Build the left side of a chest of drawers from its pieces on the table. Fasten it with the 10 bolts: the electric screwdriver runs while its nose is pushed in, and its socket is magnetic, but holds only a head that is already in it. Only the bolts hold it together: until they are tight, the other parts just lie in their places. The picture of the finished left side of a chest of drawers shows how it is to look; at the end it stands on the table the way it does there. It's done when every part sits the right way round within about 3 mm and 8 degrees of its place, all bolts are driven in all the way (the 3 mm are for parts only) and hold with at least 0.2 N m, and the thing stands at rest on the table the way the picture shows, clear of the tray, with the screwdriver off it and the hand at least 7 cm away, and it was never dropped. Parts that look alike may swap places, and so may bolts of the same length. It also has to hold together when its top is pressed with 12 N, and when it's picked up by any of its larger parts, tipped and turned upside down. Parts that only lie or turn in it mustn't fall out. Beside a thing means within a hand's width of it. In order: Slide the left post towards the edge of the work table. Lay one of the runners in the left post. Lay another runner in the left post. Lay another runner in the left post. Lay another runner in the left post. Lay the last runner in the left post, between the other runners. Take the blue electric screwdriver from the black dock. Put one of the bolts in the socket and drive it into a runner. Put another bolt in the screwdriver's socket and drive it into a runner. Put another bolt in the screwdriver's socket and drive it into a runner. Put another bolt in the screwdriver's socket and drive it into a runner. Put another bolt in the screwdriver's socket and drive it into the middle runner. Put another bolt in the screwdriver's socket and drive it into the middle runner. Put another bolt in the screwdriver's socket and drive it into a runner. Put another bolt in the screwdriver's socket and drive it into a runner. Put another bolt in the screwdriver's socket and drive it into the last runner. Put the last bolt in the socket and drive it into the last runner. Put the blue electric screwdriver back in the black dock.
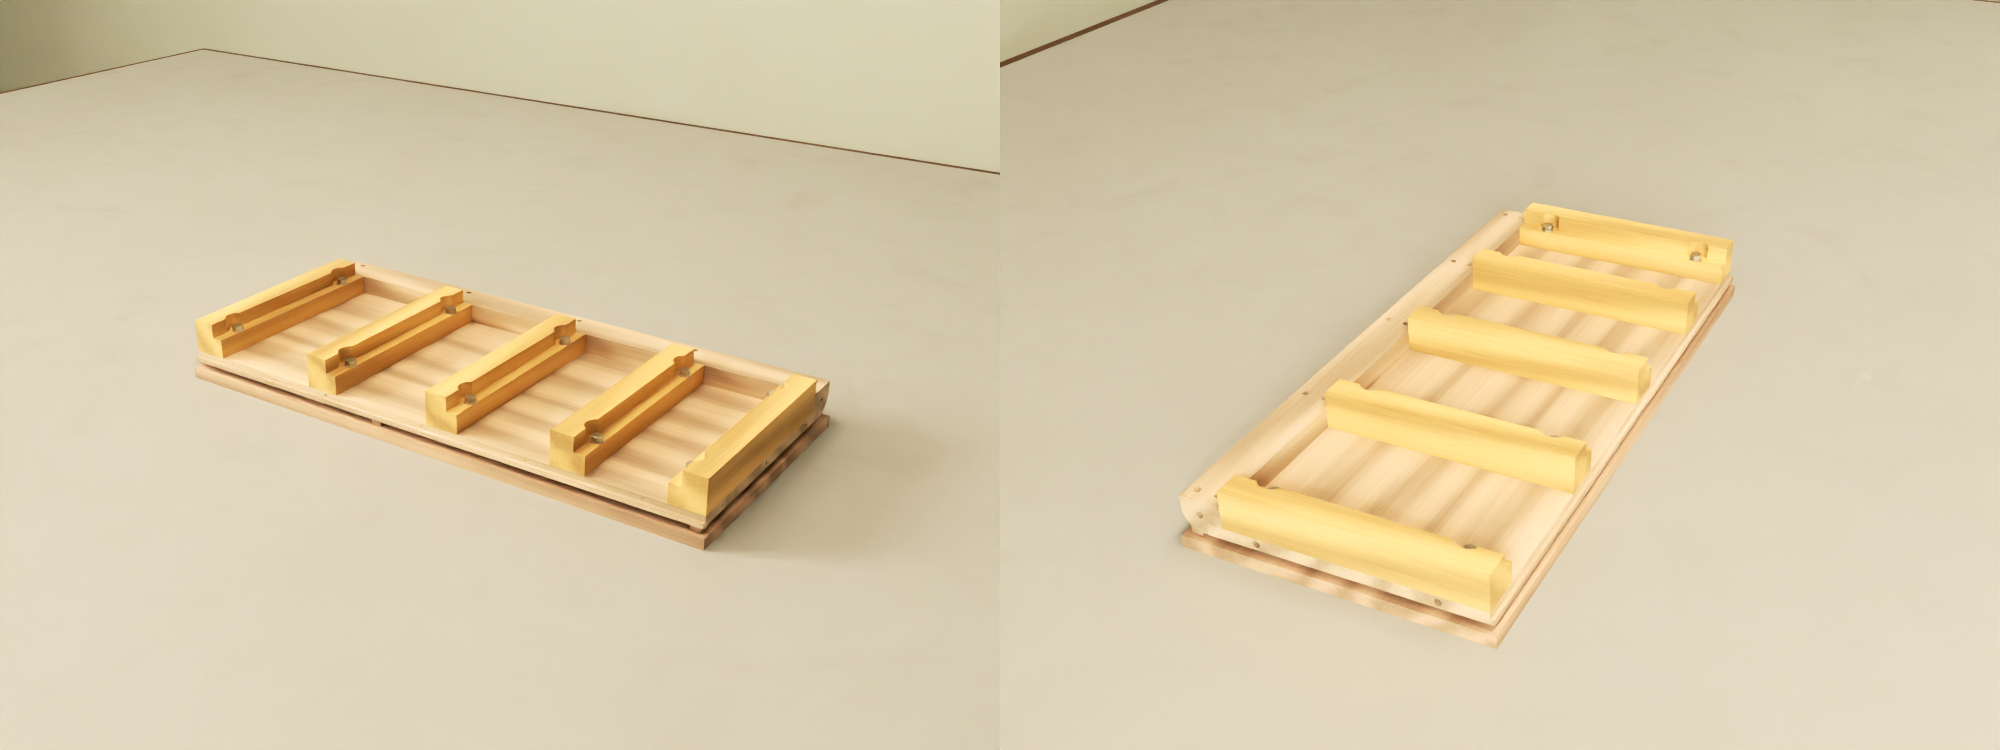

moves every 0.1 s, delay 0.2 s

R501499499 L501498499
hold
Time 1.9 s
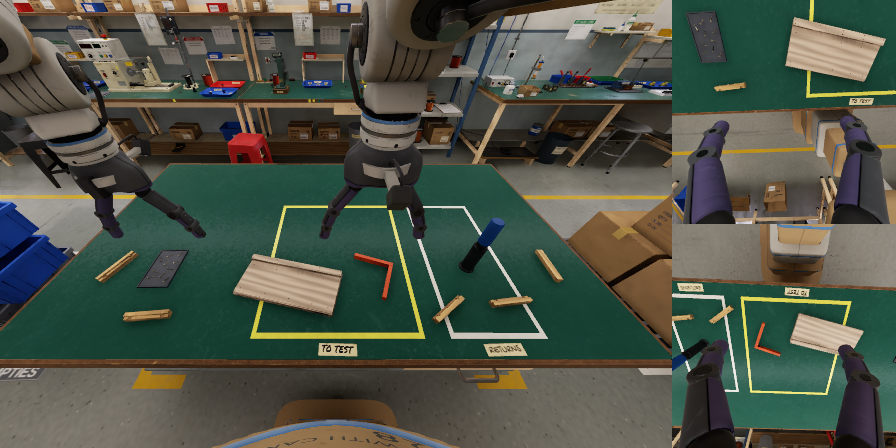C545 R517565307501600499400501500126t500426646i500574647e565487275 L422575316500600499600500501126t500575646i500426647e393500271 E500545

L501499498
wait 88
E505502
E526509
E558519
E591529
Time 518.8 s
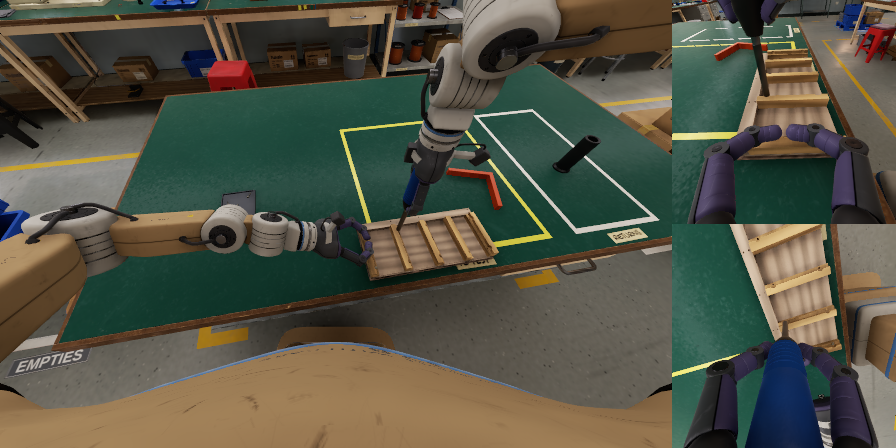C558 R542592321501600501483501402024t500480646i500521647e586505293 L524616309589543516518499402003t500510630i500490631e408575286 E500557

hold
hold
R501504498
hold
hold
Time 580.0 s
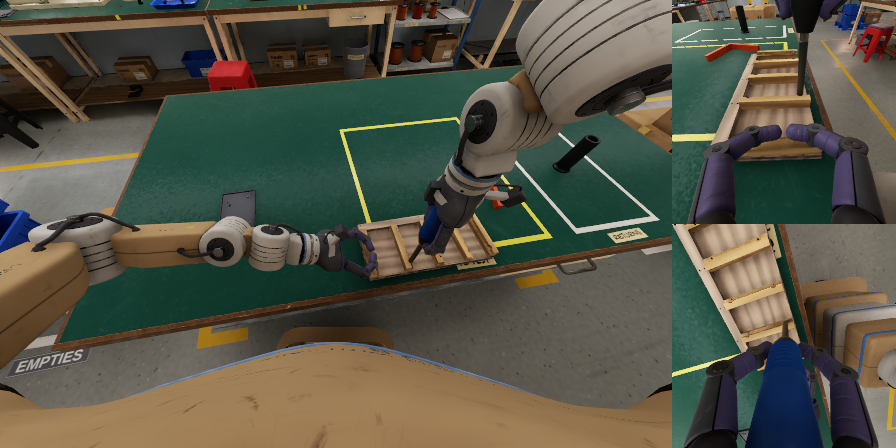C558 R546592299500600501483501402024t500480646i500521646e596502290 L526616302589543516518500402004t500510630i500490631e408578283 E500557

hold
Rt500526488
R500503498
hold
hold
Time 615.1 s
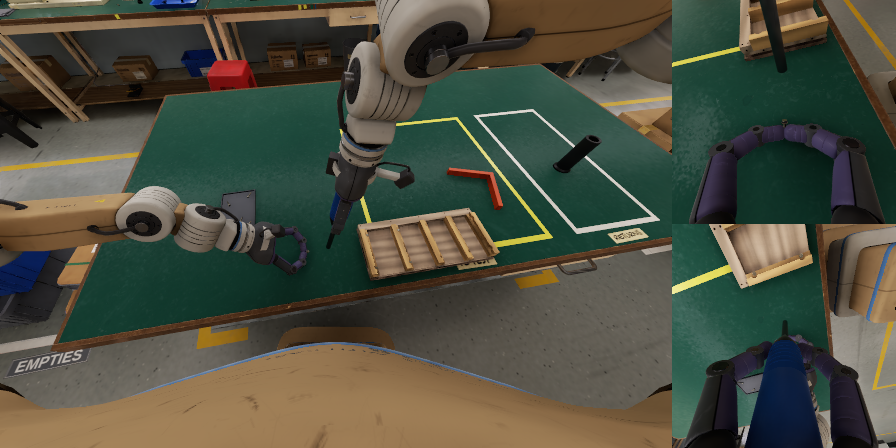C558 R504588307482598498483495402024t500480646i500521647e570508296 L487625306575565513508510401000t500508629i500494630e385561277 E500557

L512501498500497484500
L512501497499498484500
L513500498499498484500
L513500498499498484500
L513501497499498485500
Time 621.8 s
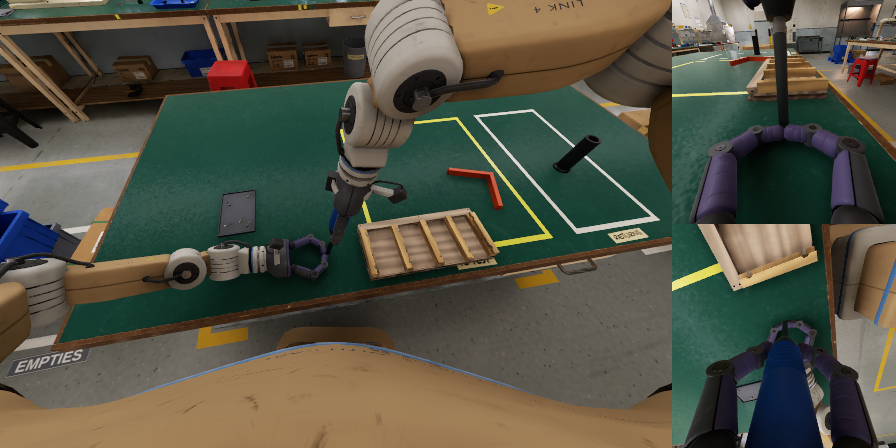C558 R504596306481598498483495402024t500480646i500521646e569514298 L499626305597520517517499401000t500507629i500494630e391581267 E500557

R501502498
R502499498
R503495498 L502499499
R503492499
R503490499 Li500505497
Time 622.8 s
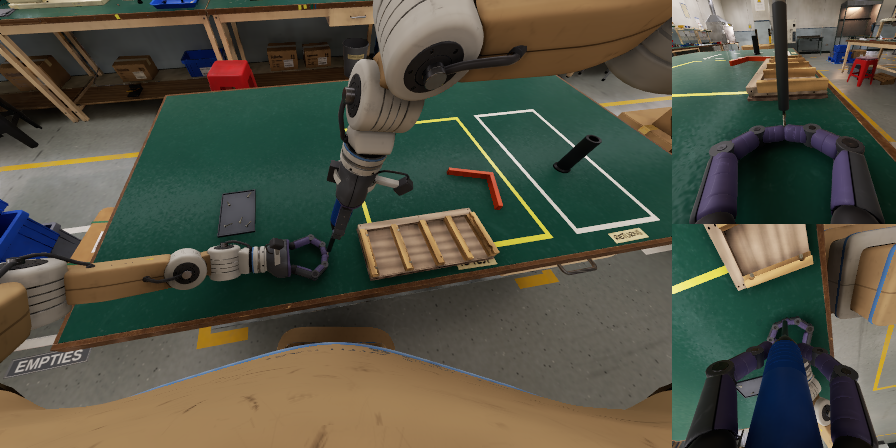C558 R505589306482598498483495402024t500480646i500521647e570510297 L499626305597520517517499401000t500507628i500496629e391581267 E500557

R501499499
Lt500498499i500504498
Lt500498499i500504498
hold
hold
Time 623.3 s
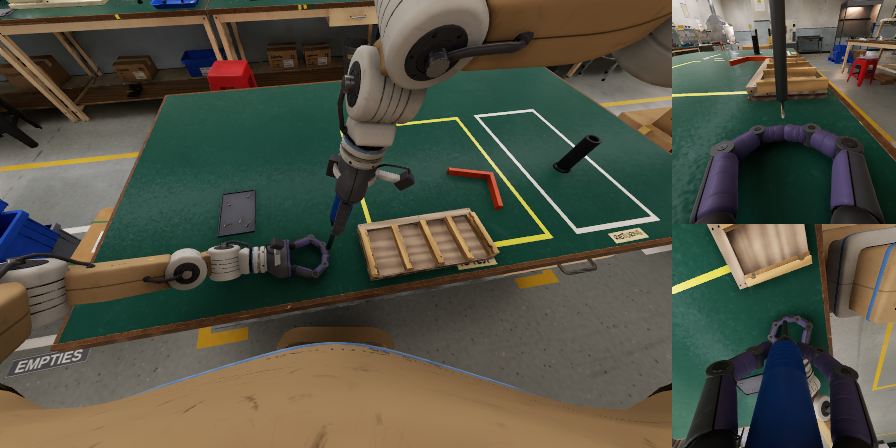C558 R505588306482598498483495402024t500480646i500521647e570509297 L499626305597520517517499401000t500506629i500496629e391582267 E500557

Lt500497499
hold
hold
Li500505498
hold
hold
Lt500497498i500505497
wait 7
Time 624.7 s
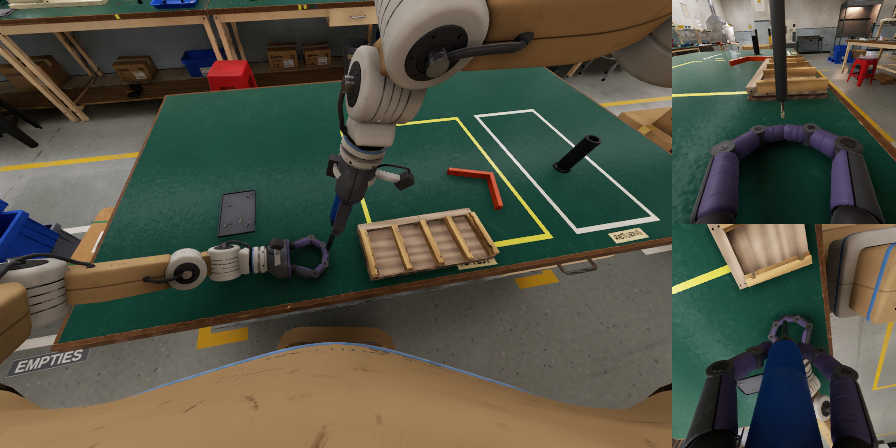C558 R505588306482598498483495402024t500480646i500521647e570509297 L499626305597520517517499401000t500506630i500496630e391582267 E500557

hold
hold
hold
hold
hold
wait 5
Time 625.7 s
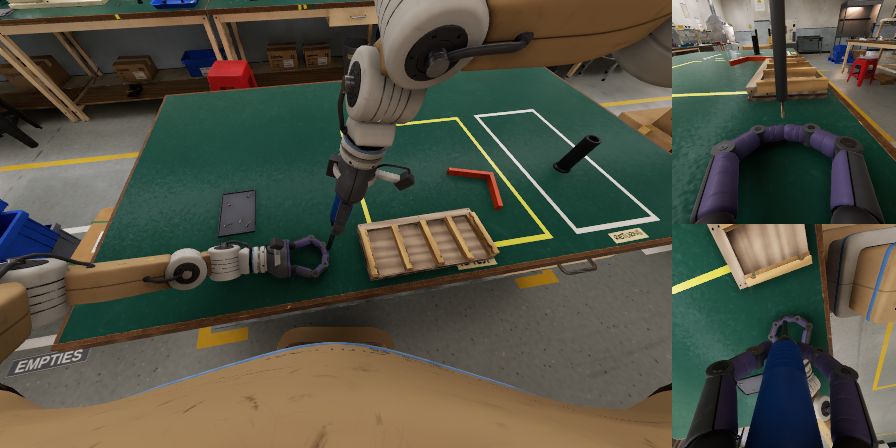C558 R505588306482598498483495402024t500480646i500521647e570509297 L499626305597520517517499401000t500506630i500496630e391582267 E500557

hold
hold
hold
hold
hold
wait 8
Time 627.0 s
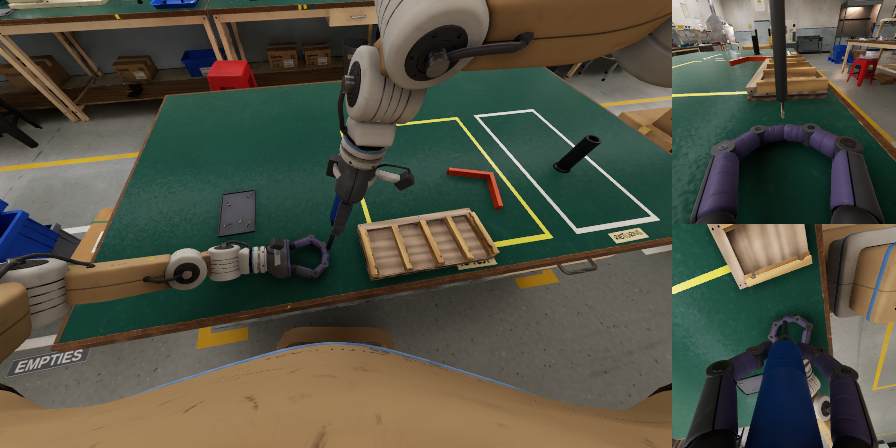C558 R505588306482598498483495402024t500480646i500521647e570509297 L499626305597520517517499401000t500506630i500496630e391582267 E500557

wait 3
R502495499 L500498499
R504492499 L500497499t500498499i500504498
R509489501 L500496499t500497498i500505497
R516487503500500499500 L500495499
R525488506501500497500 L499493499t500498499i500503498
R533491509501500496500e519486493 L499492499t500501499i500499499
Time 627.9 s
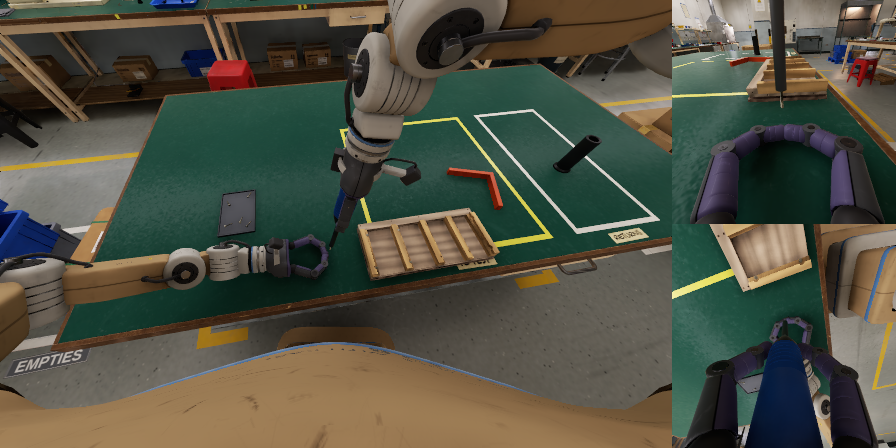C558 R508585307482598498483495402024t500480646i500521647e573507296 L499625305597520517517499401000t500506630i500496630e390581267 E500557

R540494510500500496500 L504490500t500504500i500495500
R545494511500500496500e526491492 L511486501i500494501
R546495513501500496500 L519483502t500503501
R545496513501500495500e521492492 L526481503500500501500
R544497513501500495500e517489490 L532483504500500502500i500499500
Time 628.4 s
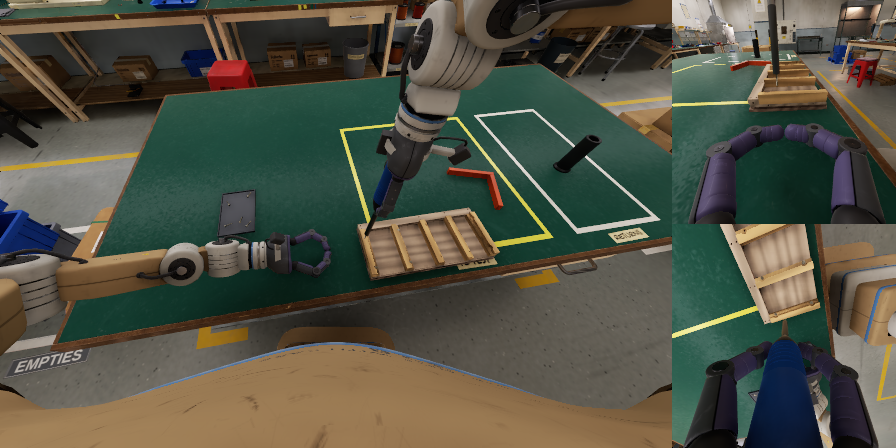C558 R530582314489599499483497402024t500480646i500521646e587501292 L503619306597520517517499401002t500510630i500491630e391580269 E500557

R544496513501500495500 L536485504499500504500
R544497512501500495500 L539490505499500506500
R541498512501500496500 L540494506499499507500
R534501509501500496500e511499495 L540497505499499508500e537496523
R526503506 L541498505499499509500
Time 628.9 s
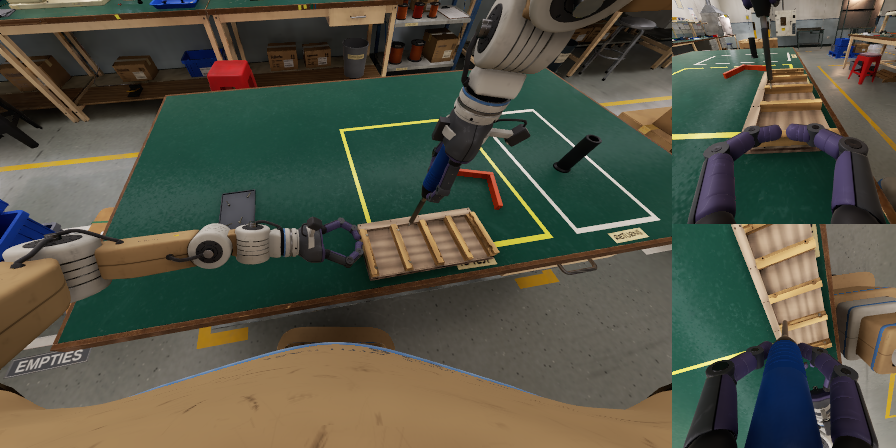C558 R553582322497600500483500402024t500480646i500521646e597499287 L523614309595528516517499402004t500510630i500490630e404581279 E500557

R516505503501500498500 L538499505499500509500
R507506500 L533500505499500508500
R502505499500500499500 L525501504499499506500
R500504499 L517502503499499504500
L509502501
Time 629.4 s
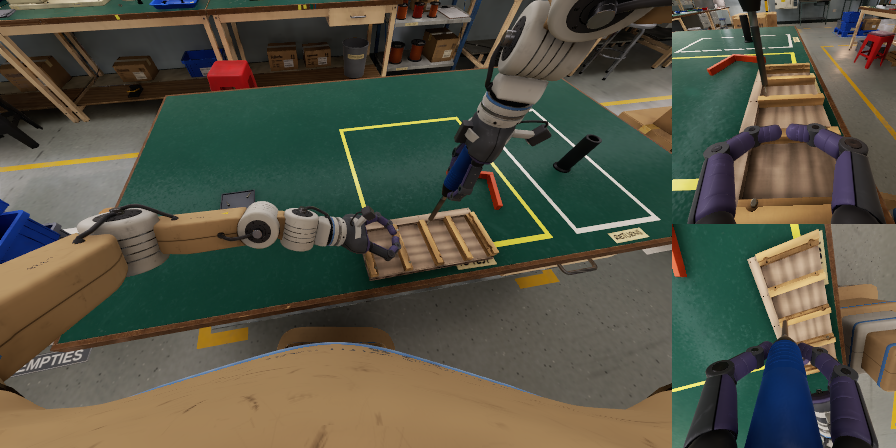C558 R561586324500600501483501401024t500480646i500521646e600500286 L542615312590541516518499402004t500510630i500490630e424578288 E500557

L503501500
R498497498 L500501499
hold
hold
hold
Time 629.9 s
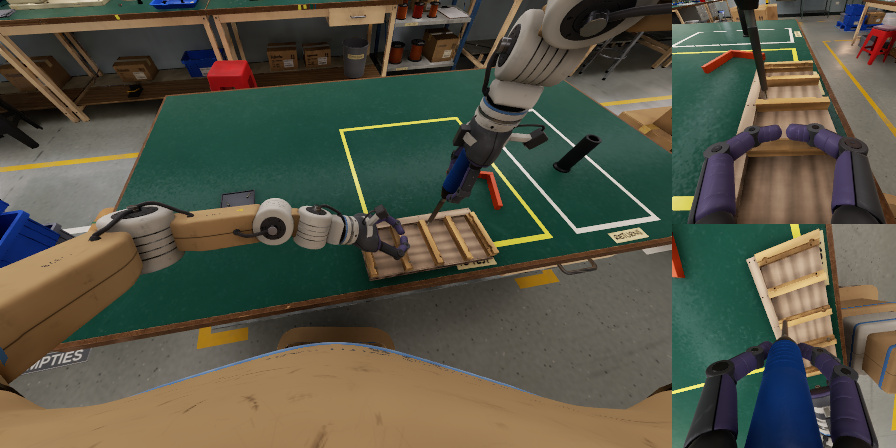C558 R561586324500600501483501401024t500480646i500521646e600501287 L545616313589543516518499402004t500510630i500490630e427578288 E500557

hold
hold
hold
hold
hold
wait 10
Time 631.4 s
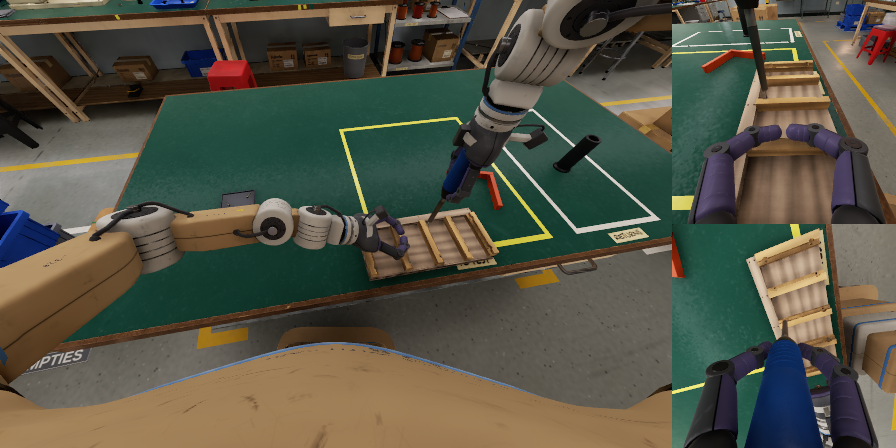C558 R561586324500600501483501401024t500480646i500521646e600501287 L544616313589543516518499402004t500510630i500490630e427578288 E500557

hold
hold
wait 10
R498498499
R498499499
R498500499
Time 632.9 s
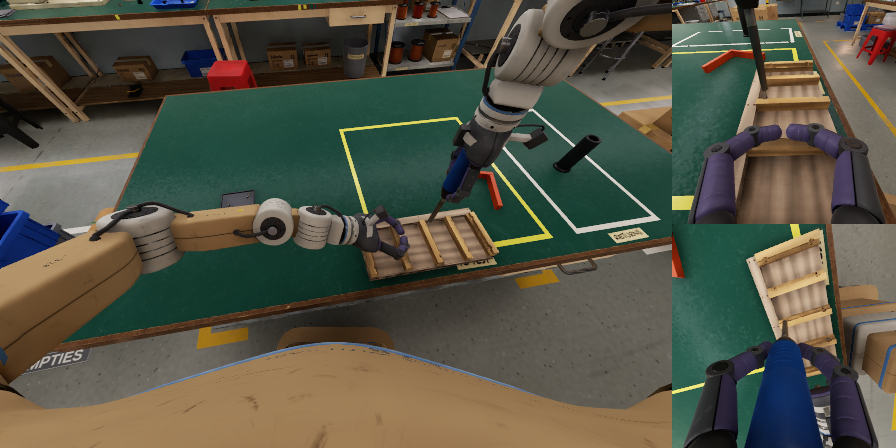C558 R561586324500600501483501401024t500480646i500521646e599501287 L544616313589543516518499402004t500510630i500490630e427578288 E500557

hold
R499499498
R499500498
R499500498
R499500499
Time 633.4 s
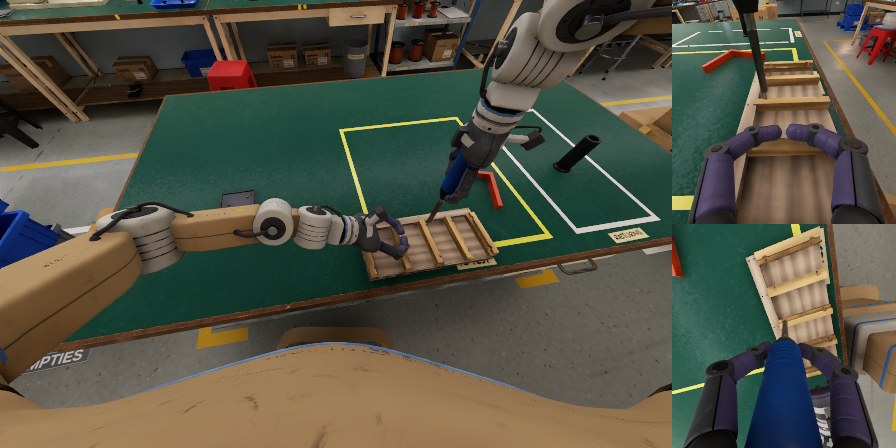C558 R561587324500600501483501401024t500480646i500521646e599501287 L545616313589543516518499402004t500510630i500490630e427578288 E500557

R499500499
R499501499t500528486
R499501499
R499501499
R499501498
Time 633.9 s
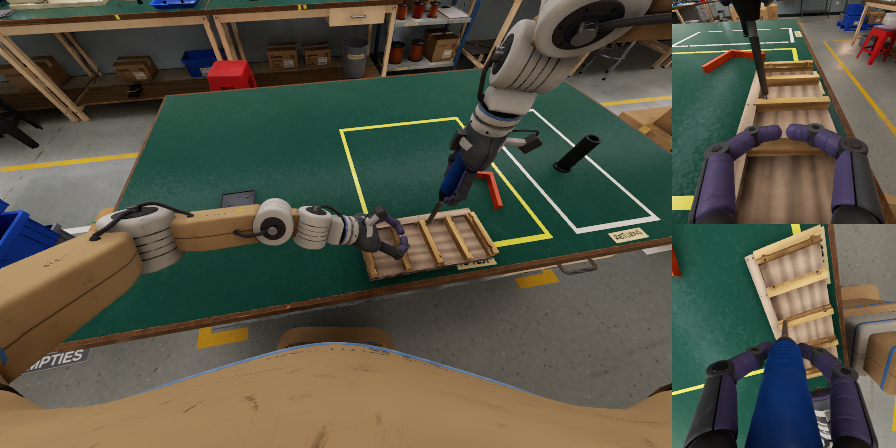C558 R561589324500600501483501401024t500480646i500521646e599502288 L544616313589543516518499402004t500510630i500490630e427578288 E500557

R499500498
R499499499
hold
hold
hold
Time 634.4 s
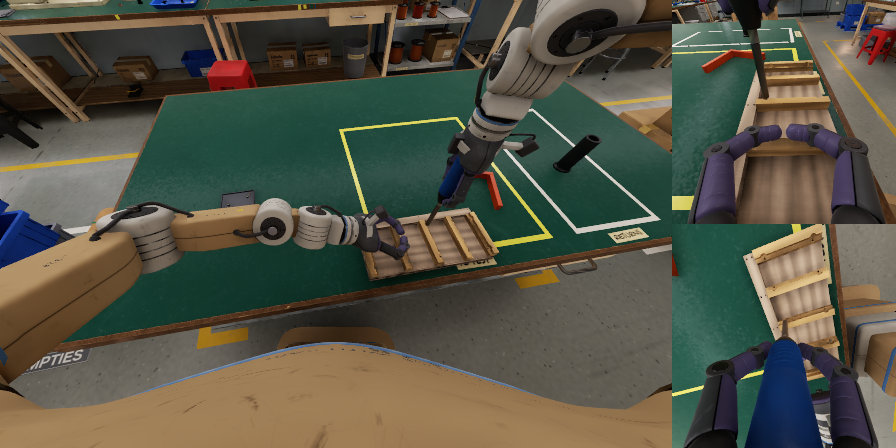C558 R561590324500600501483501401024t500480646i500521646e599503288 L544616313589543516518499402004t500510630i500490630e427578288 E500557

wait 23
R499499499
R500502499
R500505498
R500507498
Ri500461479
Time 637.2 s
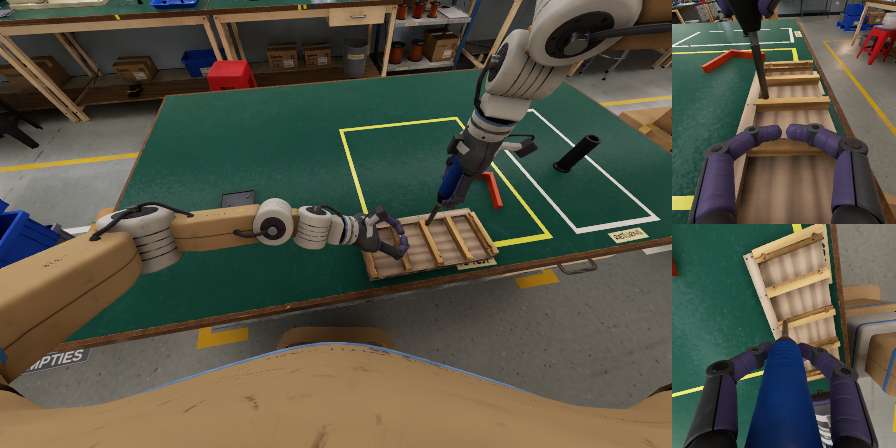C558 R561591324500600501483501401024t500480646i500521646e600504289 L545616313589543516518499402004t500510630i500490630e427578288 E500557

R500502499t500527486
hold
R500503498
hold
hold
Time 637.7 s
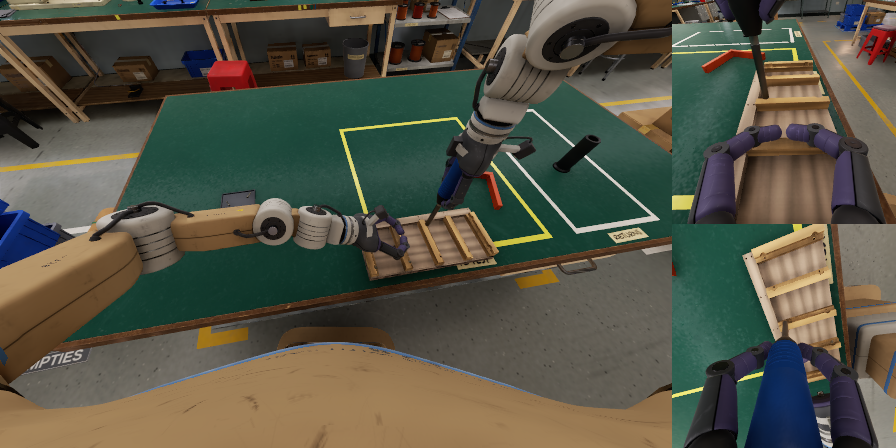C558 R561592324500600501483501401024t500480646i500521646e600504289 L545616313589543516518499402004t500510630i500490630e428578289 E500557

R500503499
hold
hold
R499503498
hold
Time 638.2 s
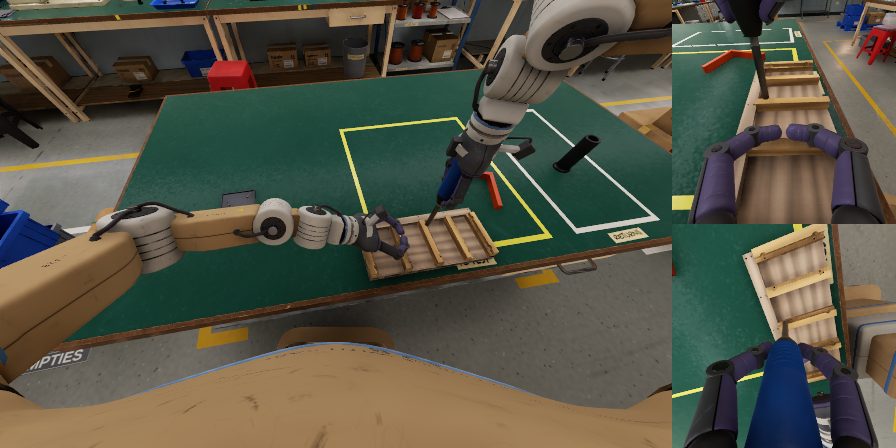C558 R561592324500600501483501401024t500480646i500521646e600504289 L545616313589543516518499402004t500510630i500490630e428578289 E500557

R500503498
hold
hold
hold
R500503499
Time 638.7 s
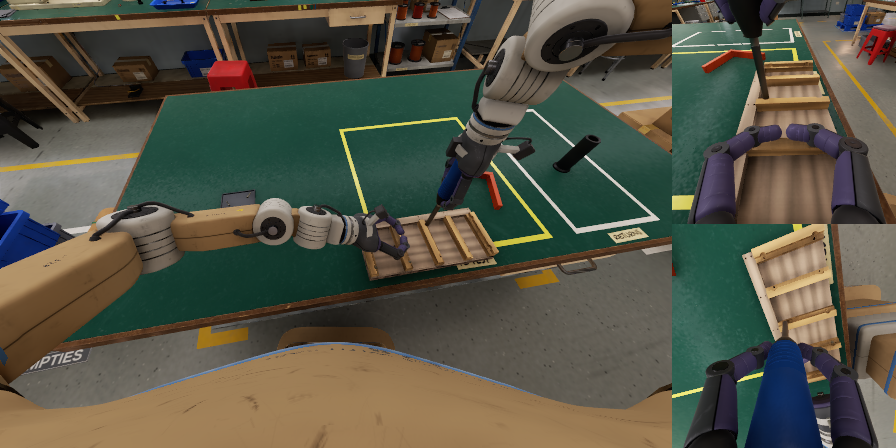C558 R561592324500600501483501401024t500480646i500521646e600504289 L545616313589543516518499402004t500510630i500490630e428578289 E500557

hold
R500503498
hold
hold
hold
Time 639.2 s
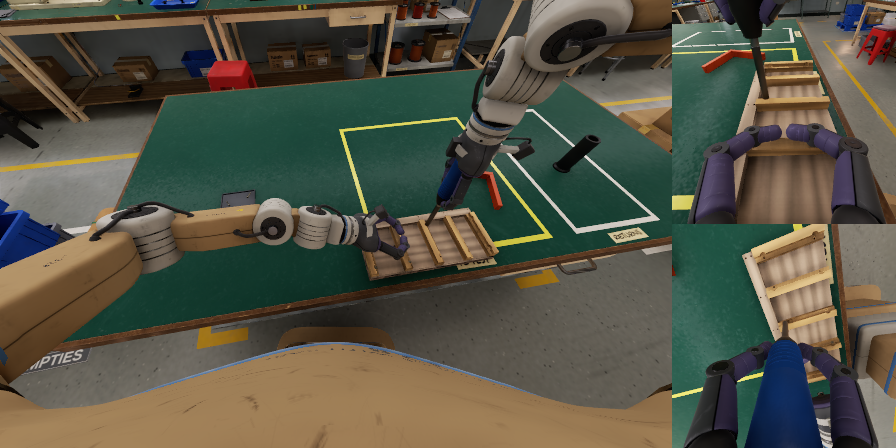C558 R561592324500600501483501401024t500480646i500521646e600504289 L545616313589543516518499402004t500510630i500490630e428578289 E500557

R500503498
hold
hold
hold
R499503499
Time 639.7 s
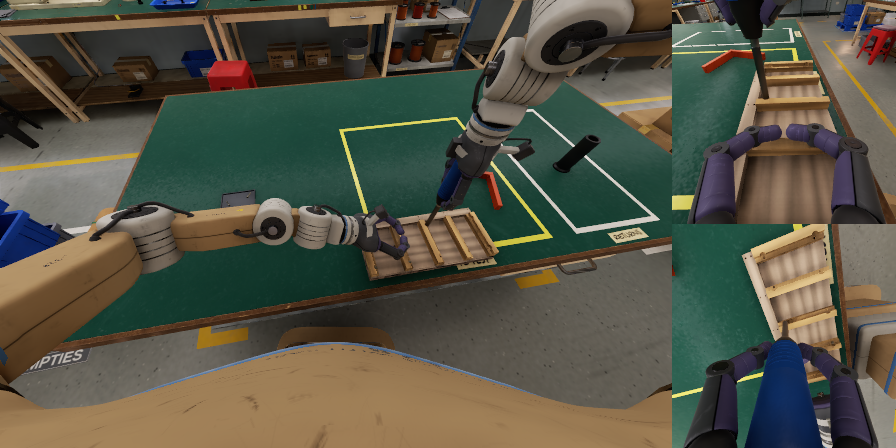C558 R561592324500600501483501401024t500480646i500521646e600504289 L545616313589543516518499402004t500510630i500490630e428578289 E500557

hold
R500503498
hold
hold
hold
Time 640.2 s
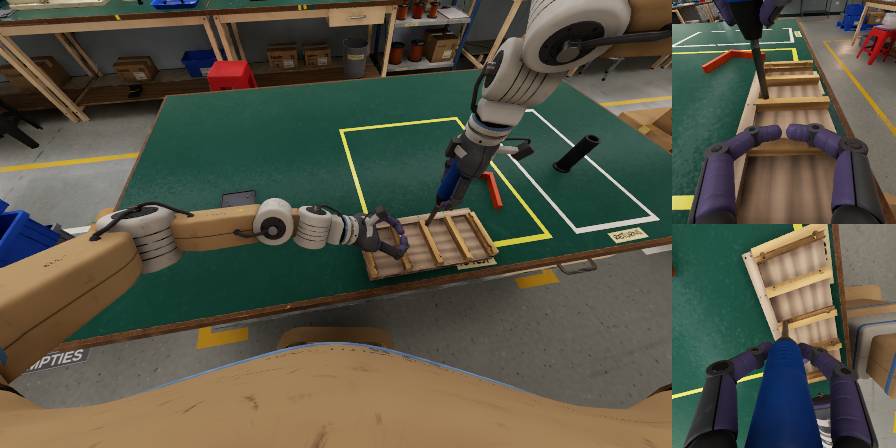C558 R561593324501600501483501401024t500480646i500521646e600504289 L545616313589543516518499402004t500510630i500490630e428578289 E500557

R500503498
hold
hold
R500503499
hold
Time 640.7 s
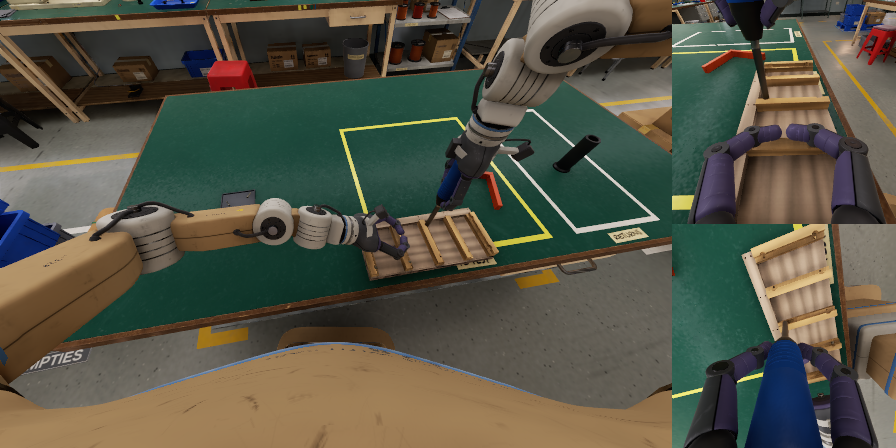C558 R561593324500600501483501401024t500480646i500521646e600504289 L545616313589543516518499402004t500510630i500490630e428578289 E500557

hold
R500503498
hold
hold
hold
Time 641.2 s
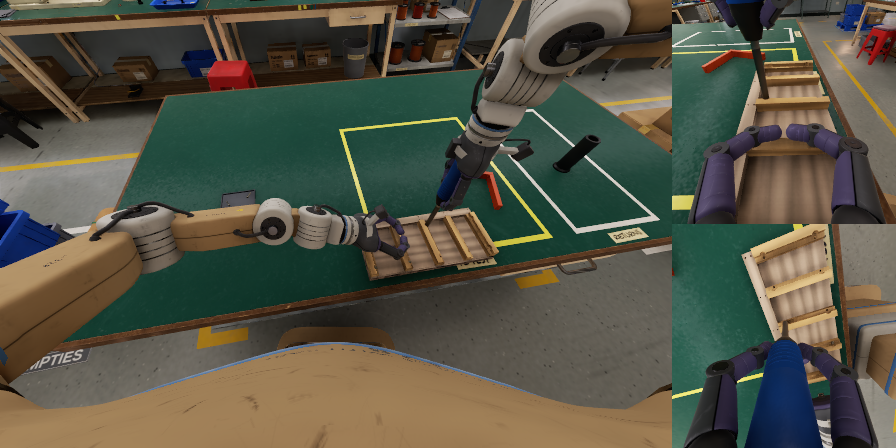C558 R561593324500600501483501401024t500480646i500521646e600505289 L545616313589543516518499402004t500510630i500490630e428578289 E500557

R499503498
hold
R500503499
hold
R500503498
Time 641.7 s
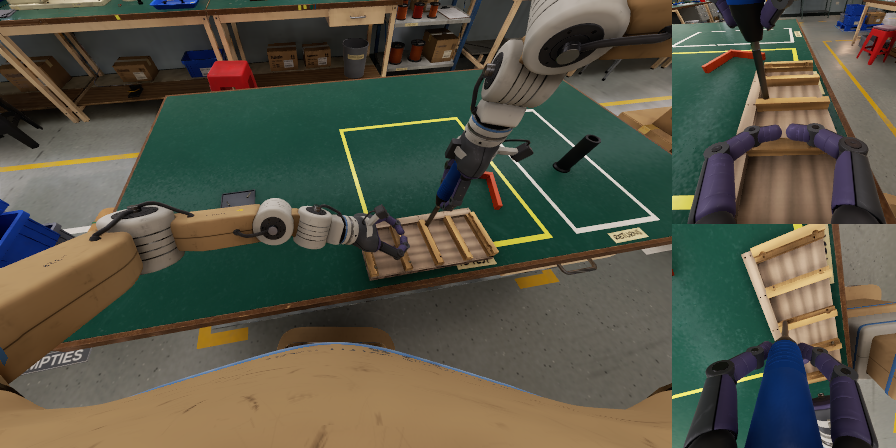C558 R561593324500600501483501401024t500480646i500521646e600505289 L545616313589543516518499402004t500510630i500490630e428578289 E500557

hold
hold
hold
hold
R500503498
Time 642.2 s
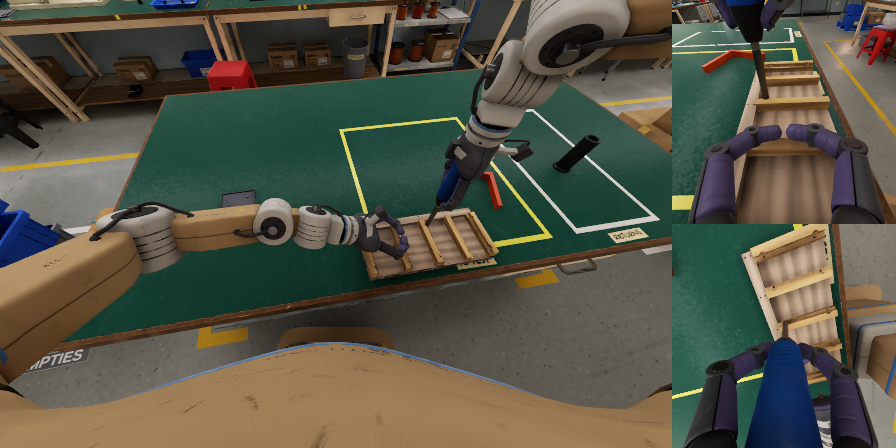C558 R561593324500600501483501401024t500480646i500521646e600505289 L545616313589543516518499402004t500510630i500490630e428578289 E500557

hold
hold
R500503499
hold
hold
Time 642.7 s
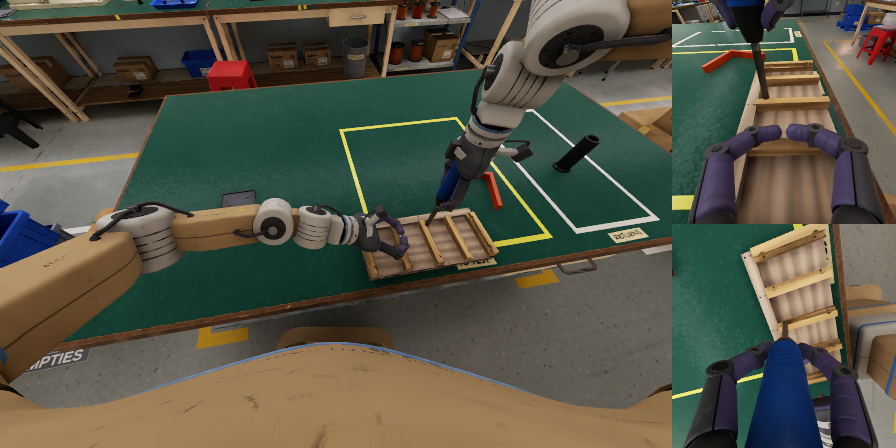C558 R561593324500600501483501401024t500480646i500521646e600505289 L545616313589543516518499402004t500510630i500490630e428578289 E500557

Ri500461478
hold
R499503498
hold
hold
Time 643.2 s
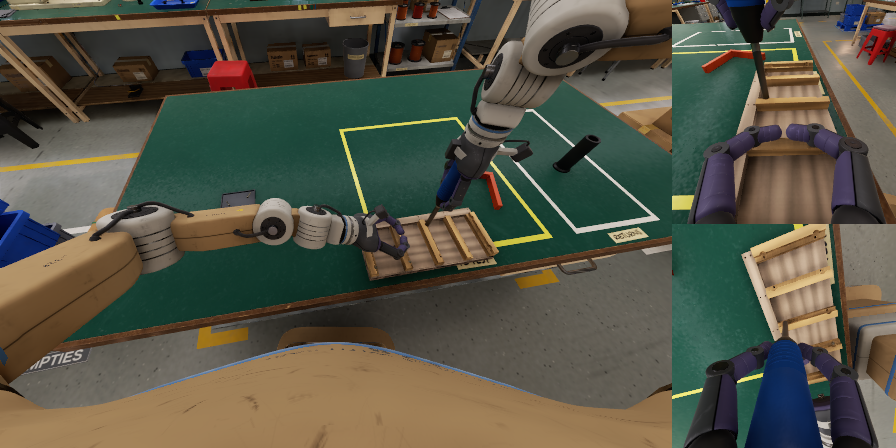C558 R561593324500600501483501401024t500480646i500521646e600505289 L545616313589543516518499402004t500510630i500490630e428578289 E500557

Re512544513
hold
hold
hold
hold
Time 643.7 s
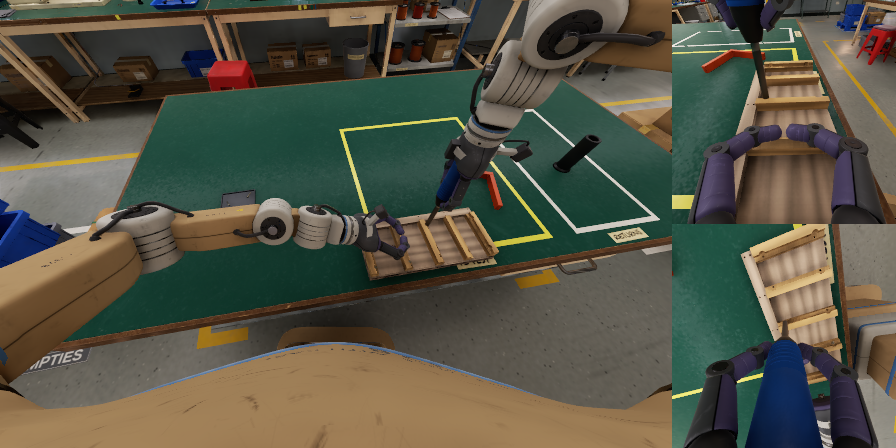C558 R561593324500600501483501401024t500481646i500521646e602515292 L544616313589543516518499402004t500510630i500490630e427578288 E500557

hold
hold
hold
hold
hold
